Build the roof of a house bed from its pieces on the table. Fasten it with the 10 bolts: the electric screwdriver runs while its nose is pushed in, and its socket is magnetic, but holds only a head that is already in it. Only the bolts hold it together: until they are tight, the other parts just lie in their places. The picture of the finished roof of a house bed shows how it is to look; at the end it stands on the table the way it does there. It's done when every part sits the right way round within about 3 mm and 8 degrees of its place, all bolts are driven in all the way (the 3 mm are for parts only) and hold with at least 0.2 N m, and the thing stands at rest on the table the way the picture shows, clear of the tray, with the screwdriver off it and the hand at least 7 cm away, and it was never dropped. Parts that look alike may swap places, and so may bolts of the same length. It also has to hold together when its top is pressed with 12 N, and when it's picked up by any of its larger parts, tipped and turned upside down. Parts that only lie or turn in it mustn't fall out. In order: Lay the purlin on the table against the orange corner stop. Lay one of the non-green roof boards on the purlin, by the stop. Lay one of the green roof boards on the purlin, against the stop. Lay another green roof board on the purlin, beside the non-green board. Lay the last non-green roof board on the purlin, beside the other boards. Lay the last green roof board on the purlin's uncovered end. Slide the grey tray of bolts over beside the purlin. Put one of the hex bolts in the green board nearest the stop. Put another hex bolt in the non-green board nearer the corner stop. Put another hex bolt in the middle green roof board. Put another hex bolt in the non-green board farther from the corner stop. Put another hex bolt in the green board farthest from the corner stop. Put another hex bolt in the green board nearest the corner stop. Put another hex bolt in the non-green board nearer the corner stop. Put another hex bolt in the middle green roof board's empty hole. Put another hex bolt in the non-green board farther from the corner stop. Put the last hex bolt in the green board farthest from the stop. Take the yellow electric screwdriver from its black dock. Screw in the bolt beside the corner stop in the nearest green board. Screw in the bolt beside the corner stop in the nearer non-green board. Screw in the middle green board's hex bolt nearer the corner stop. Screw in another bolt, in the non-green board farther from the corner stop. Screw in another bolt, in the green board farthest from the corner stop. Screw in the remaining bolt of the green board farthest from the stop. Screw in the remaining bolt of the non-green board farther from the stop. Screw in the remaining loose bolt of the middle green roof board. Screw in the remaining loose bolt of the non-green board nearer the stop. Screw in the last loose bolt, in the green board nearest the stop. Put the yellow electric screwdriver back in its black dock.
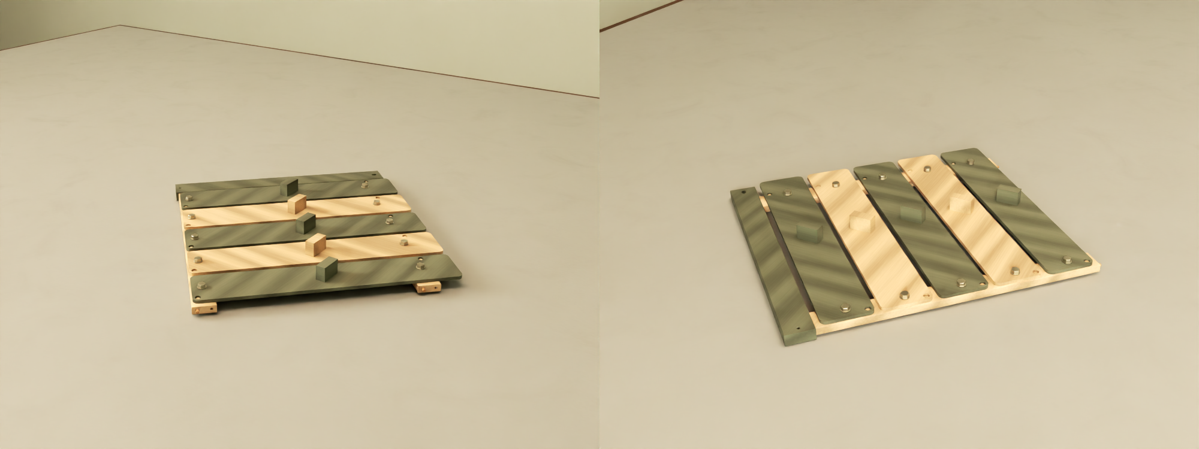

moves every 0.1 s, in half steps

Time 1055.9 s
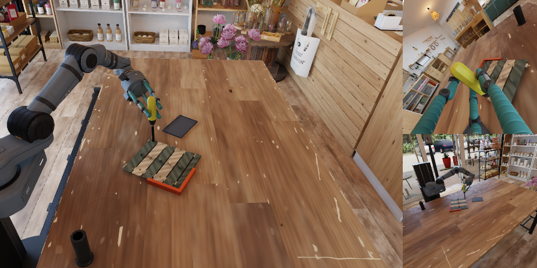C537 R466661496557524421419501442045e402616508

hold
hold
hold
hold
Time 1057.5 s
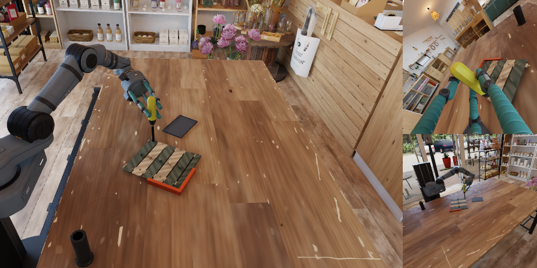C537 R466661496557524421419501442045e402616508

hold
hold
hold
hold
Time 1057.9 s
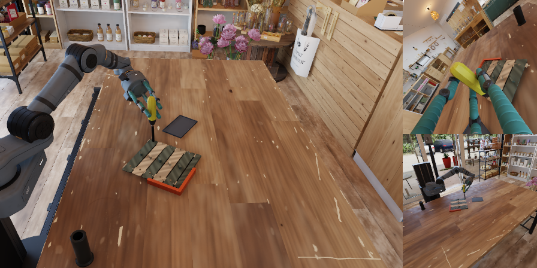C537 R466661496557524421419501442045e402616508

hold
hold
hold
hold
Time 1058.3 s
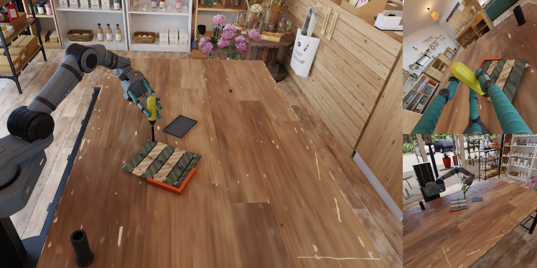C537 R466661496557524421419501442045e402616508

hold
hold
hold
hold
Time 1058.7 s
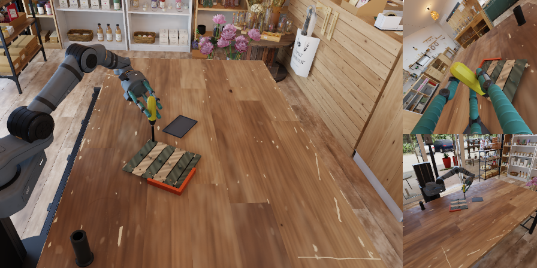C537 R466661496557524421419501442045e402616508

hold
hold
hold
hold
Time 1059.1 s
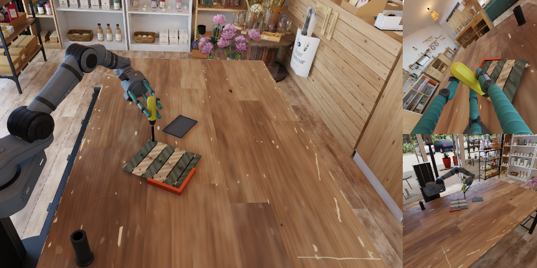C537 R466661496557524421419501442045e402616508

R501516497
R503510496
R506502494501502502500
R511498492502502504500
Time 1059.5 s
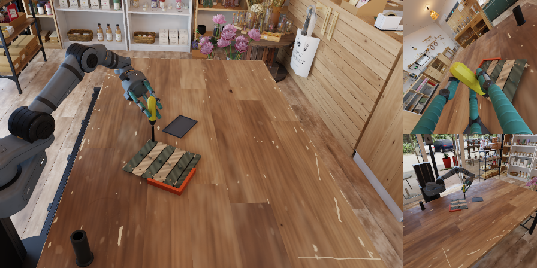C537 R466661496556525421418500442045e402616507

R520500487508500511500
R531504481512500518500
R535508476516500521500e521474468
R537512475517500523500
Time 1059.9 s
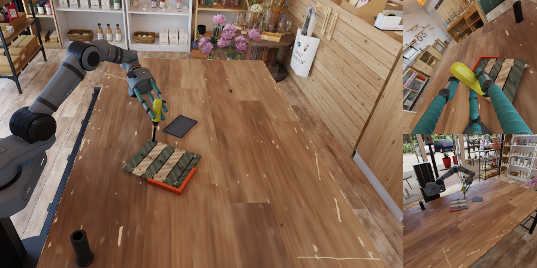C537 R472661492550541424418494443045e406611501

R535514476517500523500
R532516475517500523500
R526512481514498517500
R517506489510498510500
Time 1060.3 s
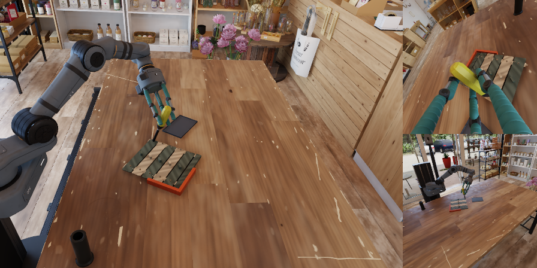C537 R478664487541559431420488442045e412607493

R508498493505498504500
R503490496
hold
R500496500
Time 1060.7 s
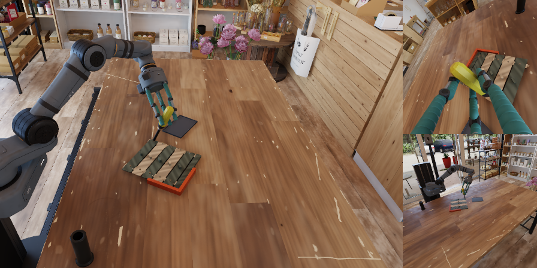C537 R479664486541561432420487441045e413606492

hold
hold
hold
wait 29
R496494502495500496500
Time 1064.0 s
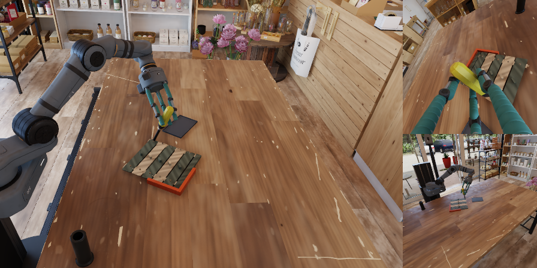C537 R479663486541561432420487441045e413606492

R493486508489500488500
R488480516484500479500
R486476519481500474500
R487478518480500472500
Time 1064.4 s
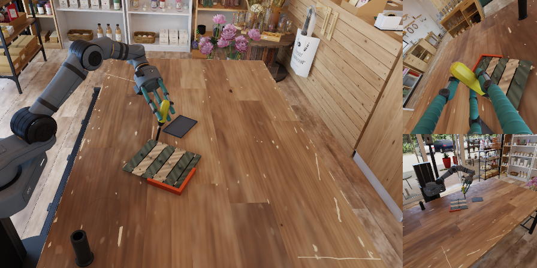C537 R477659490550544426419494442045e409608497

R491484516480500472500
R493490513483500477500
R495494507487502484500
R496496505490502490500
